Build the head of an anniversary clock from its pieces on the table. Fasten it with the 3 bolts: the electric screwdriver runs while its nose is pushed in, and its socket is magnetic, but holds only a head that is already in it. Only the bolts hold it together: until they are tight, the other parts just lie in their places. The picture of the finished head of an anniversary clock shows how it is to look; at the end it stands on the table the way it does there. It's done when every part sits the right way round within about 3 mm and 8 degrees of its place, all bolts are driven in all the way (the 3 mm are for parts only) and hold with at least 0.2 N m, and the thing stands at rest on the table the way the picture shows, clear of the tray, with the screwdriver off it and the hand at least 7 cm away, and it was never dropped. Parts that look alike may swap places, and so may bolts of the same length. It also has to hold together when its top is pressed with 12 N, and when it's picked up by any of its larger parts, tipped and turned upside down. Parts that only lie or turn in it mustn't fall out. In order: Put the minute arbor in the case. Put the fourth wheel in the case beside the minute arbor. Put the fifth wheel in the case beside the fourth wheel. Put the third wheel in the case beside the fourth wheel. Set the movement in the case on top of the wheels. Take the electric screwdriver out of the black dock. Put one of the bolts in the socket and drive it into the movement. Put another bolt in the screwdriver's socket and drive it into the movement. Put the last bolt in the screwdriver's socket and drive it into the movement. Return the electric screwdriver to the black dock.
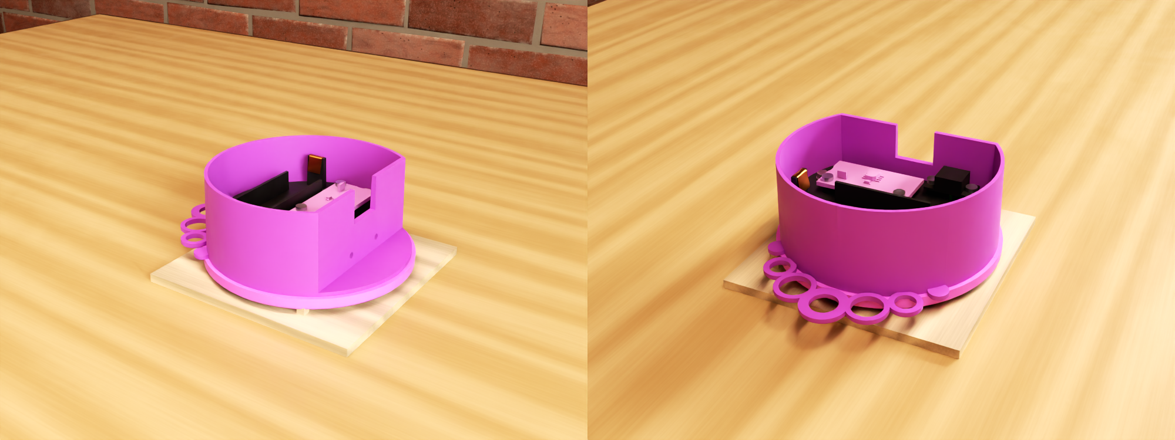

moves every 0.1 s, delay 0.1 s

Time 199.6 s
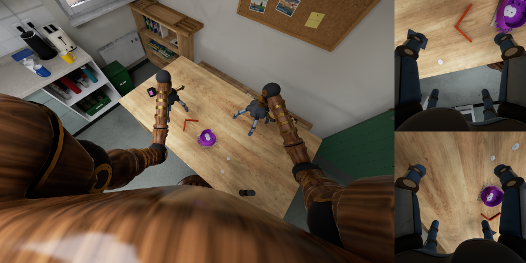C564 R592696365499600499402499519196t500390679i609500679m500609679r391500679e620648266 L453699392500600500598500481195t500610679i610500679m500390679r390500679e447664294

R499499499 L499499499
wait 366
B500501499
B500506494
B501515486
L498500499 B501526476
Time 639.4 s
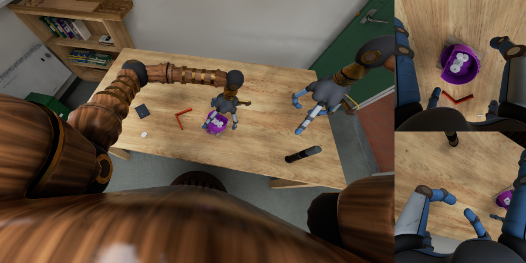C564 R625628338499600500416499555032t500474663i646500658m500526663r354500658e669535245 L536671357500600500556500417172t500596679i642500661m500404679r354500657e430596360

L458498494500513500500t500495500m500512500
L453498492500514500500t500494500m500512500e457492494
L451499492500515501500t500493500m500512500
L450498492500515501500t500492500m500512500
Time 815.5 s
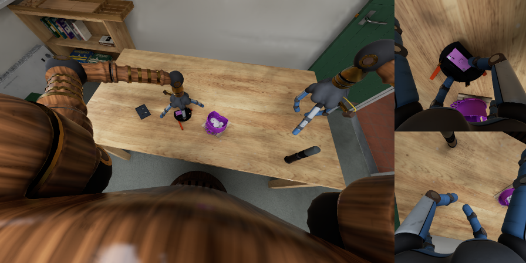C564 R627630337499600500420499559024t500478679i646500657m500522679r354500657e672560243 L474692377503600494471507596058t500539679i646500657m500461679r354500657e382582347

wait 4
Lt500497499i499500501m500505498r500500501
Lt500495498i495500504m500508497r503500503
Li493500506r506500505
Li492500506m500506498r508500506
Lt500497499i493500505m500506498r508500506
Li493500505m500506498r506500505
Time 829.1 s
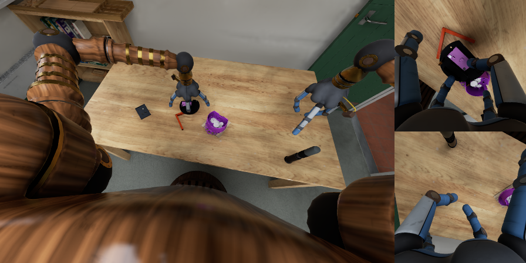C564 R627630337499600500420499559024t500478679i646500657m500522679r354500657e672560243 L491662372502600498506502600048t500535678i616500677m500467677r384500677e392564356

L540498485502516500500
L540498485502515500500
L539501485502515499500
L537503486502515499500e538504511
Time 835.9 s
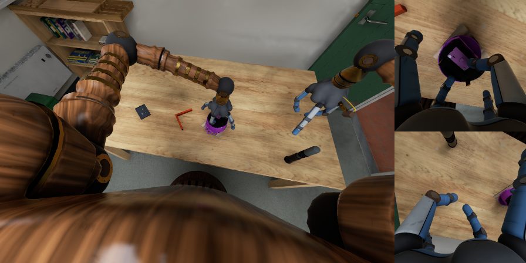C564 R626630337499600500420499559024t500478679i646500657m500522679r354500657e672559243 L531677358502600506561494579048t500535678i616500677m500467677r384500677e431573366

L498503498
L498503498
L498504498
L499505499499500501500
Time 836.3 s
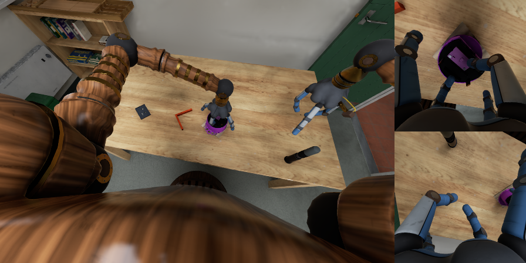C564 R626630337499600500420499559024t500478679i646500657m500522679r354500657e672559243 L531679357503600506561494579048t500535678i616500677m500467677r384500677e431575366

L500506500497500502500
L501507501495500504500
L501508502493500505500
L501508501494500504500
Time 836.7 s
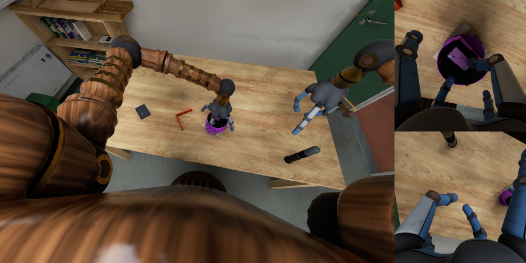C564 R626630337499600500420499559024t500478679i646500657m500522679r354500657e672559243 L532683357497600498562503579048t500535678i616500677m500467677r384500677e435577366

L500507501496500503500e511504500
L499505500
L499503500
hold
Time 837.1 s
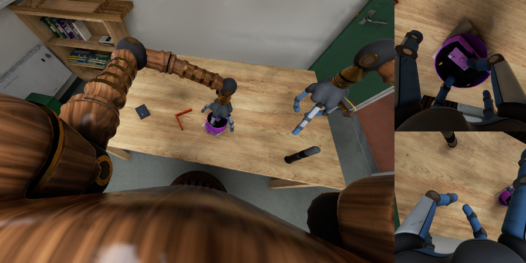C564 R626630337499600500420499559024t500478679i646500657m500522679r354500657e672559243 L532685358494600494562508578048t500535678i616500677m500467677r384500677e438578366

hold
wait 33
L499500499
hold
L499501499500501500500
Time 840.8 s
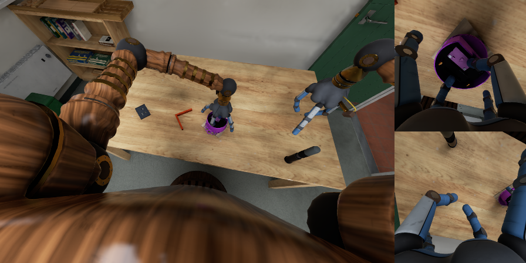C564 R626630337499600500420499559024t500478679i646500657m500522679r354500657e672559243 L532686358494600495562508578048t500535678i616500677m500467677r384500677e438579366

L499502500
L499503500499501500500
L499502499
L499501499
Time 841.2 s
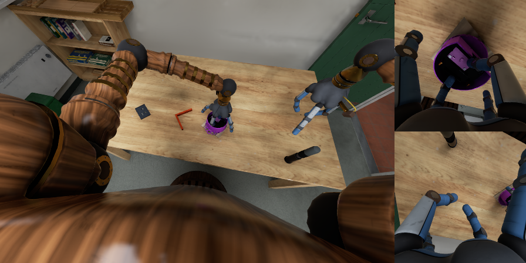C564 R626630337499600500420499559024t500478679i646500657m500522679r354500657e672559243 L532687358494600494563509578048t500535678i616500677m500467677r384500677e438579365

hold
L499500499
hold
hold
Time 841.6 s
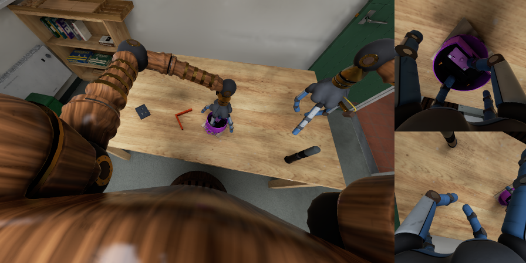C564 R626630337499600500420499559024t500478679i646500657m500522679r354500657e672559243 L532687358494600494563509577048t500535678i616500677m500467677r384500677e438580365

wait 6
L499501499
L499502499
L499503499
L499503499501501500500
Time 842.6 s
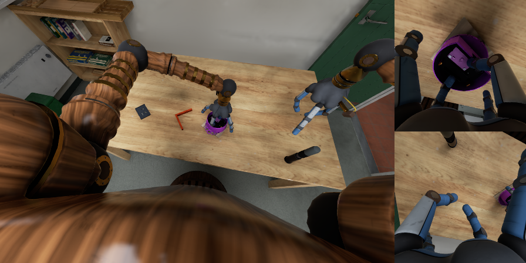C564 R626630337499600500420499559024t500478679i646500657m500522679r354500657e672559243 L532687358494600494563509577048t500535678i616500677m500467677r384500677e438580365

L498503499501503500500
L497503498501505499500
L497503498500505499500
hold
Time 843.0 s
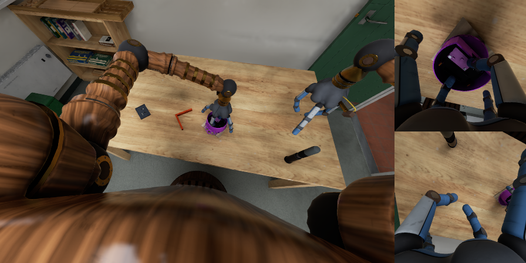C564 R626630337499600500420499559024t500478679i646500657m500522679r354500657e672559243 L531687358493600494566509575048t500535678i616500677m498468677r384500677e438580366

L499503498501499499500
L500503499501495499500
L501502500500492500500
L501502500501491499500
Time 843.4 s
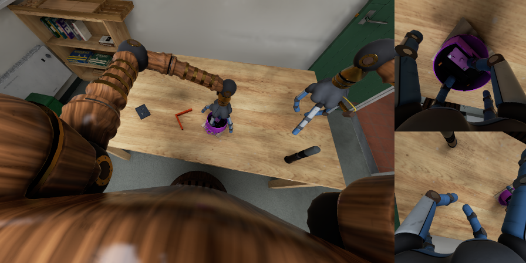C564 R626630337499600500420499559024t500478679i646500657m500522679r354500657e672559243 L532687358493600494564509576048t500535678i616500677m500467677r384500677e438580366

L500502500501494499500
L499503500501498499500
L498503500501503499500
L498503499501507499500
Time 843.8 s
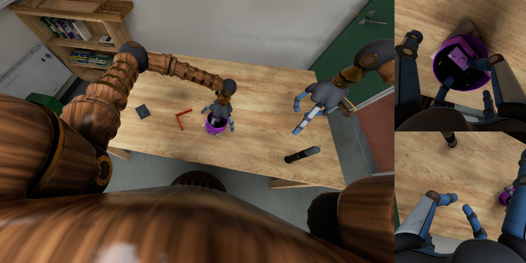C564 R626630337499600500420499559024t500478679i646500657m500522679r354500657e672559243 L532688358494600493558509581048t500535678i616500677m502467677r384500677e438581365

L497503499501507499500
L497503498502506499500
L497503498502505499500
L498503498501504499500
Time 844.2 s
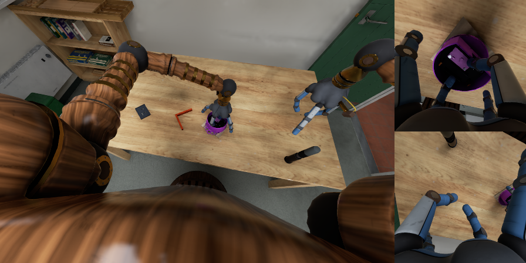C564 R626630337499600500420499559024t500478679i646500657m500522679r354500657e672559243 L531688358493600494566509575048t500535678i616500677m498468677r384500677e438580365

L499503498501500499500
L500503499501495499500
L500503500501492499500
L501503500501492499500
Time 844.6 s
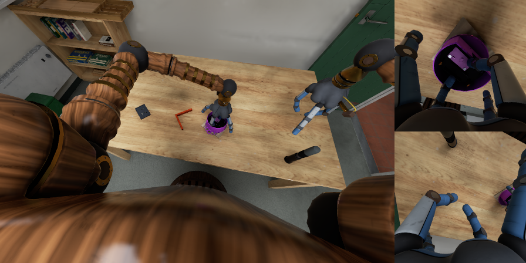C564 R626630337499600500420499559024t500478679i646500657m500522679r354500657e672559243 L532688358493600493563509577048t500535678i616500677m501468677r384500677e438581365

L500503500501494499500
hold
L498502500501502499500
L497502499501507499500
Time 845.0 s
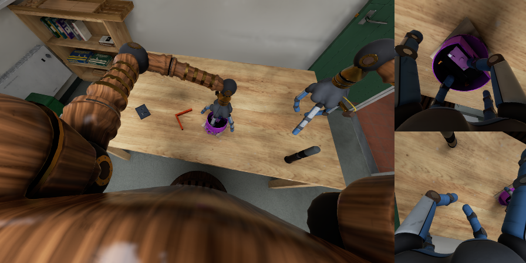C564 R626630337499600500420499559024t500478679i646500657m500522679r354500657e672559243 L532688358494600493558510581048t500535678i616500677m503467677r384500677e438582365

L497502499502508499500
L497503498502506499500
L497503498501505499500
hold
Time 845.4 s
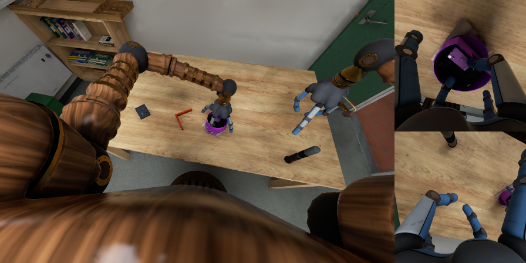C564 R626630337499600500420499559024t500478679i646500657m500522679r354500657e672559243 L531688358493600494566509575048t500535678i616500677m498468677r384500677e438581365

L499503498501499499500
L500503499501495499500
L500503500501492499500
L500502500501492499500
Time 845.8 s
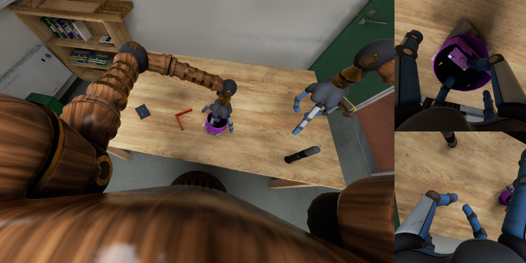C564 R626630337499600500420499559024t500478679i646500657m500522679r354500657e672559243 L532688358493600494563509577048t500535678i616500677m501468677r384500677e438582365

L500502500501495499500
hold
L498503500501502499500
L497503499501506499500
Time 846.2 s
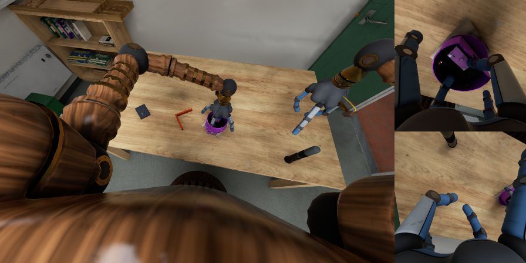C564 R626630337499600500420499559024t500478679i646500657m500522679r354500657e672559243 L532688358494600493558510581048t500535678i616500677m503467677r384500677e438582365

hold
hold
hold
hold
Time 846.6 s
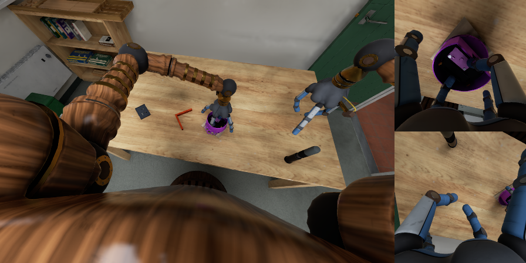C564 R626630337499600500420499559024t500478679i646500657m500522679r354500657e672559243 L532688358493600493562510578048t500535678i616500677m500467677r384500677e438582365

hold
hold
Le478619454
hold
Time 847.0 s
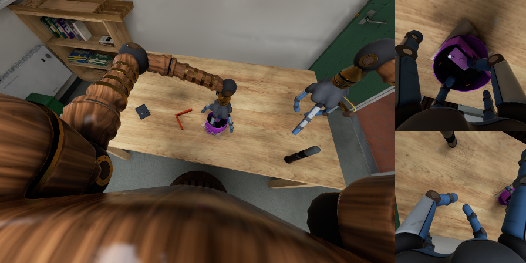C564 R626630337499600500420499559024t500478679i646500657m500522679r354500657e672559243 L532688358493600493563510577048t500535678i616500677m500467677r384500677e436588364

hold
Lt500489495m498516492
Lt500483492m499525487
Lt500482491m500525487
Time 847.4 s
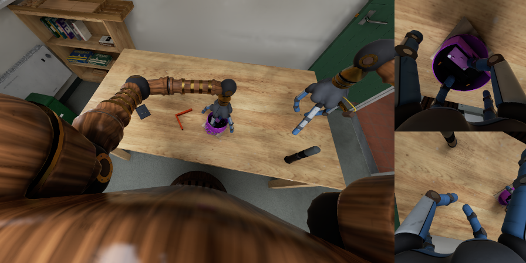C564 R626630337499600500420499559024t500478679i646500657m500522679r354500657e672559243 L532688358494600492563510577048t500535678i616500677m500468677r384500677e432612354

L498502500502501500500t500485493i505500498m500521490r495500497
L498501500t500493497i517500491m500509496r484500491
Lt500502501i520500489m500497501r478500487
Lt500504501i516500490m500493502r480500487
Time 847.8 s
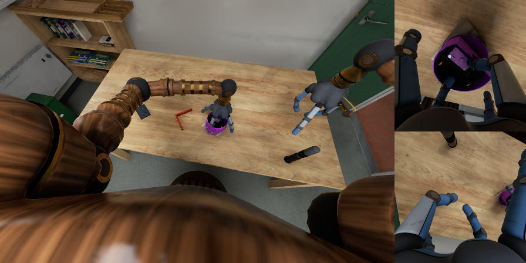C564 R626630337499600500420499559024t500478679i646500657m500522679r354500657e672559243 L532688358493600493563510577048t500535678i627500672m500468677r374500672e432612354

L498501499i514500489m500492502r485500488
Lt500504501i511500491m501491502r491500492
Lt500501501m501491503
Lm502491503
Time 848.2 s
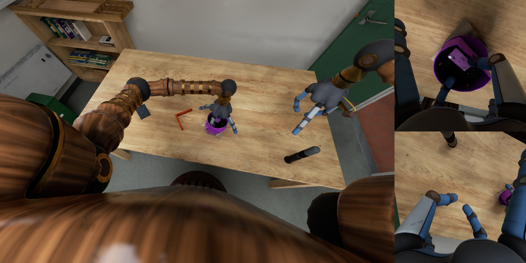C564 R626630337499600500420499559024t500478679i646500657m500522679r354500657e672559243 L532688358493600494563509577054t500539679i645500659m499466677r356500658e432612354

Lt500499500m502490503
hold
Lm501490502
hold
Lm501491502
hold
Lm501491503
hold
Lt500501500
Lm500491502
L498501498
L498500498
